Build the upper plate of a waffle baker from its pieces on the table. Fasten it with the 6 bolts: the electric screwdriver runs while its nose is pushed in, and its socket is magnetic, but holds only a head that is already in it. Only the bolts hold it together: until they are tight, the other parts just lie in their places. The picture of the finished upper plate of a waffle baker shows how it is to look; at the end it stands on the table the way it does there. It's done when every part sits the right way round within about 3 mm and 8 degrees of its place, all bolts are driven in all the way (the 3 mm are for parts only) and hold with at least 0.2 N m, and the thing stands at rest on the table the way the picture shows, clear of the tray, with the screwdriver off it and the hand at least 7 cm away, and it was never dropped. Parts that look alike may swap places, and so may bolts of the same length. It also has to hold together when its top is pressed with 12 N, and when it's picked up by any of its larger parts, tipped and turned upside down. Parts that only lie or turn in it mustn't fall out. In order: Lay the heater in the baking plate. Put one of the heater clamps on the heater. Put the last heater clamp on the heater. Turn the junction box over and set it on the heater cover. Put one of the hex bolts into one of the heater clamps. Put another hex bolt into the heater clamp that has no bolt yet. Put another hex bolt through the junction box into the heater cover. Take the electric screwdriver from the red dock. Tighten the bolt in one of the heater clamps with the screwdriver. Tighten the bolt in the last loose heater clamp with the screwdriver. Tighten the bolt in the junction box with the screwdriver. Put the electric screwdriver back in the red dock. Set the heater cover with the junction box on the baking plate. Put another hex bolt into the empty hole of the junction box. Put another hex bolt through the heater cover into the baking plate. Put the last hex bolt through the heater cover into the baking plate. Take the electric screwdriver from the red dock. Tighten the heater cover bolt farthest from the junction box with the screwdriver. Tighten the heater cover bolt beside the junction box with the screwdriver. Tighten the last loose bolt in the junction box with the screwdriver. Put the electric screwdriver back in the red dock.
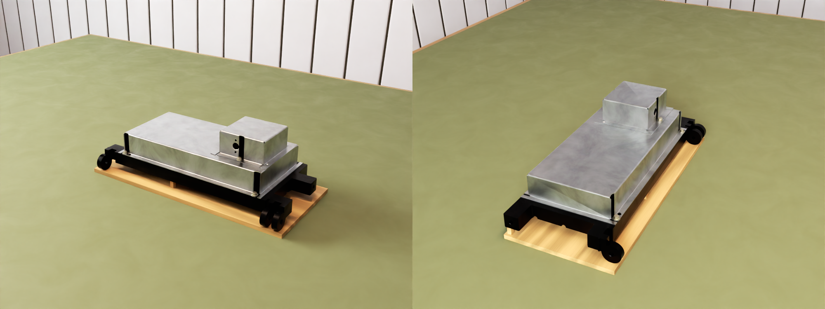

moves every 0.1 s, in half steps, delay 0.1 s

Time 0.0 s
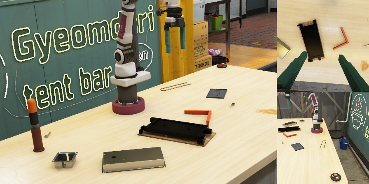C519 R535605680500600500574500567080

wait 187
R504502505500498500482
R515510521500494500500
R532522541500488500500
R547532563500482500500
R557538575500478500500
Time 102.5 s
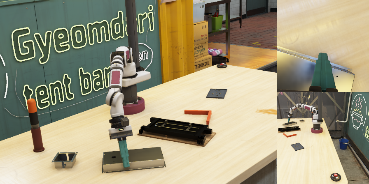C519 R477688580511591461404500472000

R495500535
R493502539
R496502539502502499500
R497502534
R498502525503500500500
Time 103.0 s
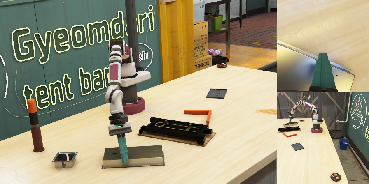C519 R476688589511591459404500474000

R500502518
R500500513
R500500510
hold
R501502502
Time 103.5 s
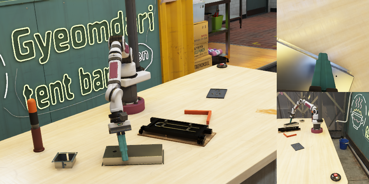C519 R475688592511591460404500473000

hold
hold
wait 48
R502488496
R501470489
R497450490498496491500
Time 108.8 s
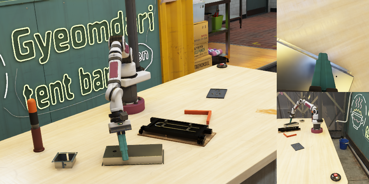C519 R476685591511591461404500473000

R493438498495490481500
R473438514492488468500
R447446533488490458500
R428460544479496453500
R420472548471504452540
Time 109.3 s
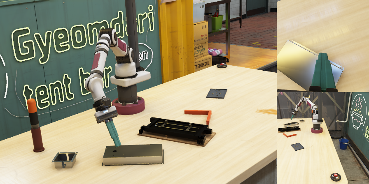C519 R467672596539580454410524465000

R414486547464514457540
R408494545458524465540
R403506543457536479540
R398518543458544493540
R395530542462550511540
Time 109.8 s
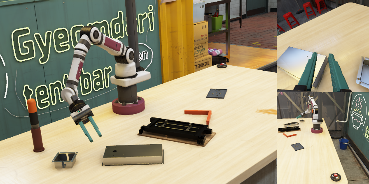C519 R443671608540545420410535475042

R395534542470556527538
R402538542482554541500
R411540540493546548500
R436544527499532537500
R462546511
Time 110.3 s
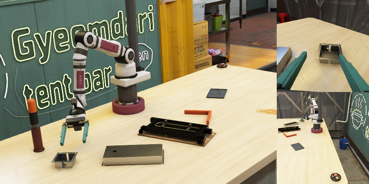C519 R420680618492535407401503510080

R484540500
R495526497
R499516496
R500510497
R500506500
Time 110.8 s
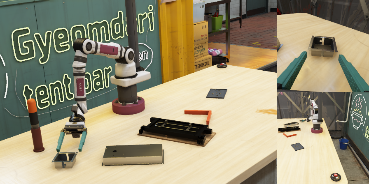C519 R418687617489536407401501512080

R500502500
hold
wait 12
R500504490
R499510477
R499514470500498500500
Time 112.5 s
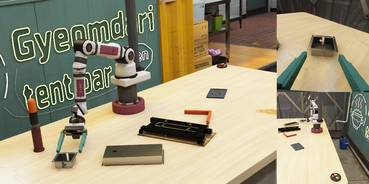C519 R418688615489536407401501512080

R497514468
R498512473
R498506478
R499504486
R498504488
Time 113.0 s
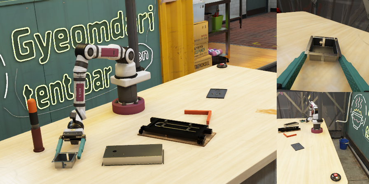C519 R417690608490536407401501511080

R498504491
R501502494
R502502496
R499502496
hold
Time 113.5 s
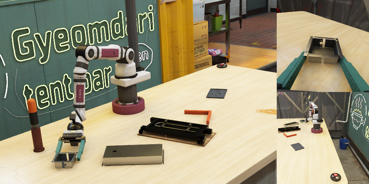C519 R417691607490536407401501511080

hold
R500498500500500500460
R500498500500500500460
R500500500500500500460
R500500500500500500460
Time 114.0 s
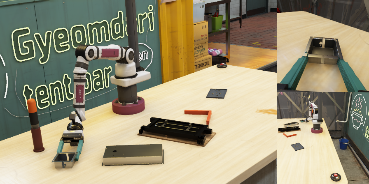C519 R417691606490536407401501511066

R500500500500500500490
R500500500500500500490
R500500500500500500490
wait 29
R500498500501500504500
R500488500505496512500
R500476503509488524500
R501466504515480540500
R502464506522472555500
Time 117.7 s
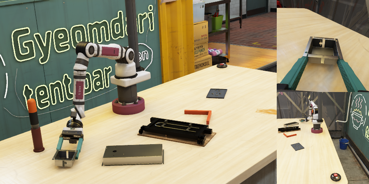C519 R417687607491540409401483503066

R505462509524466561500
R507462515524464561500
R509466521524462561500
R512470524524458561500
R514472530524456558500
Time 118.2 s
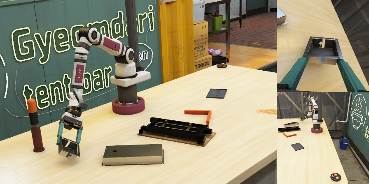C519 R419677611493556417430438464066

R517476533523454556500
R518480534522452555500
R519484536523450553500
R521488538522448552500
R521490538522446549500
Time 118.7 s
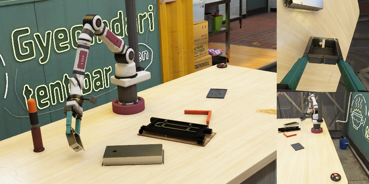C519 R424672620496570428489428431066

R519492539521444547500
R517492540520442546500
R520490540520440543500
R520490540522440542500
R520490540520438540500
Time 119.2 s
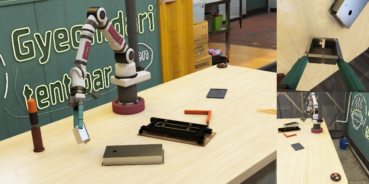C519 R429669631500581441553451431066

R520490540519436536500
R523490541520436533500
R523492541520434533500
R523492538518432532500
R523492531519430529500
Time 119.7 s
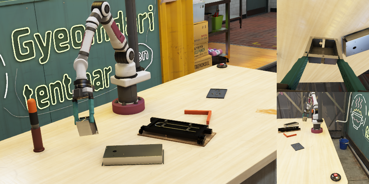C519 R434666641503590456594483471066

R515498503519430526500
R505504478518430524500
R498508466517430520500
R492510465514428517500
R490510466513428515500
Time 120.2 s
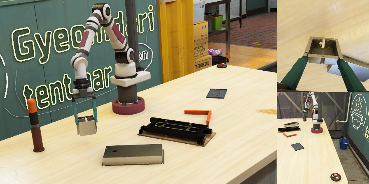C519 R436667636506596474594503534066

R490510466511428514500
R491510464513426513500
R492510468510432510500
R496506480505460506500
R498502491500486503500
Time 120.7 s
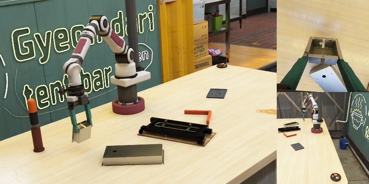C519 R434670629508599489559504580066

R499500498
hold
hold
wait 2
R500502497502492499500
R499512486506464501500
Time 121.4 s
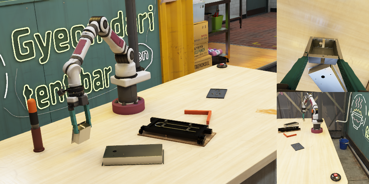C519 R433670629508599489558505581066

R495522475510446502500
R495530475507458502500
R496532480501480502500
R497530487498494501500
R498526494
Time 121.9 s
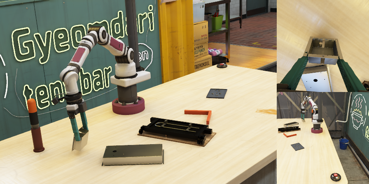C519 R432676624510599497532500595066

R499522498
R500516500500500500500
R500510500
R502506499
hold
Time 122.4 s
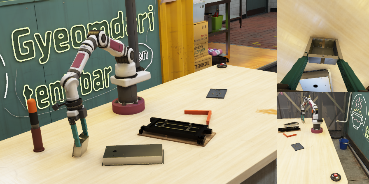C519 R432681623510599497531500595066

R500502500500500500514
hold
hold
hold
R500500500
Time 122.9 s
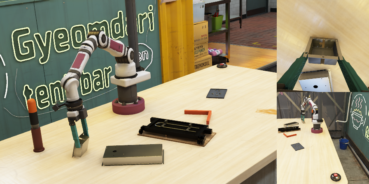C519 R432681623509600497531500595080

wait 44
R500502500503500510500
R498506501508500525500
R496508501510500534500
R497508503512500540500
R497510503514500545500
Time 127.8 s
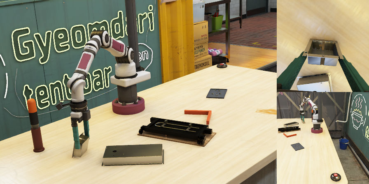C519 R432683624492600502531501595080

R497510500516500551500
R497508500517500556500
R500506500517500556500
R497504500516500554500
R497504500516500554500
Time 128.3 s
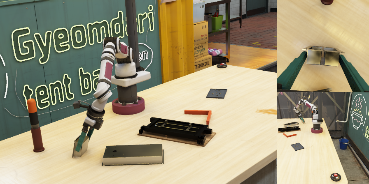C519 R431685624449584516531500595080

R498504501514500548500
R498502501512500540500
R497502503510500531500
R498502501509500524500
R498502501506500516500
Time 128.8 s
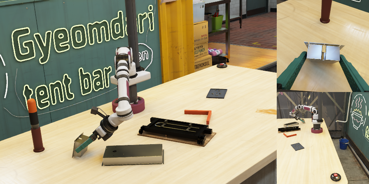C519 R430685624423558525531501595080

R498502501503500510500
R498502501502500509500
hold
R500500500501500504500
hold
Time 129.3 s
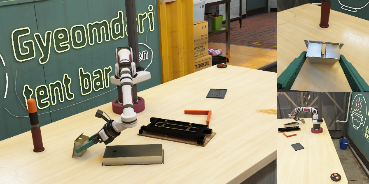C519 R430686624418551526531501595080

R500500500501500502500
hold
hold
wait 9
R500502500
R497504500
